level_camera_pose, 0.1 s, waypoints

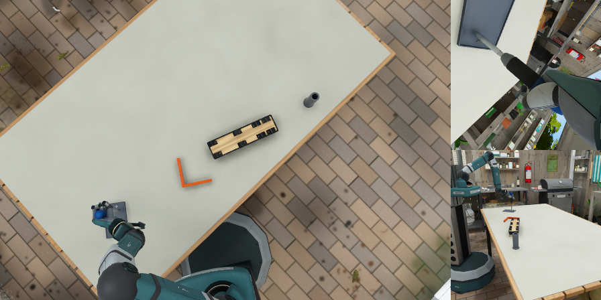R -475 1208 -54, -33 26 91, -89 24 -39, 0, tips 36 63 103, 20 35 71, 5 36 69. Base. Camera 1386, 1 99 11, 100 -1 0
R381802236467526591411524461000t500500500i500500500m500500500 B500500500

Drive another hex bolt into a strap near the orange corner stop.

R382800239467527590412524460000t498503498i502511488m501509484
